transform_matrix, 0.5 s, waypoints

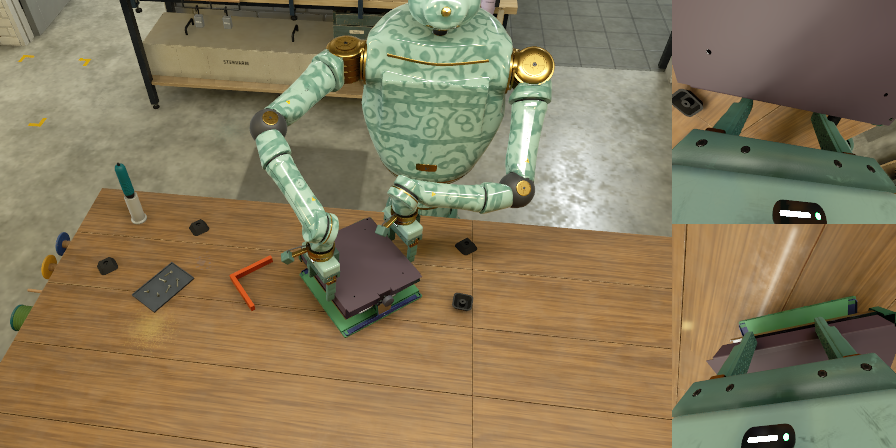R 551 -240 117, 3 -3 -100, -77 -64 -1, 80. L 390 -49 105, 0 -1 -100, -77 -64 1, 80. Base. Camera 1497 -13 1385, -67 -13 -73, -16 99 -3
right matrix: 0.643 -0.765 0.033 0.551 -0.765 -0.644 -0.031 -0.240 0.045 -0.005 -0.999 0.117; gripper: 0.080
left matrix: 0.644 -0.765 0.000 0.390 -0.765 -0.644 -0.014 -0.049 0.011 0.008 -1.000 0.105; gripper: 0.080
base: 0.000 0.000 0.000

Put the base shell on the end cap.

right matrix: 0.642 -0.767 0.016 0.545 -0.767 -0.642 -0.014 -0.232 0.020 -0.003 -1.000 0.114
left matrix: 0.646 -0.763 0.024 0.393 -0.762 -0.646 -0.039 -0.053 0.045 0.007 -0.999 0.106
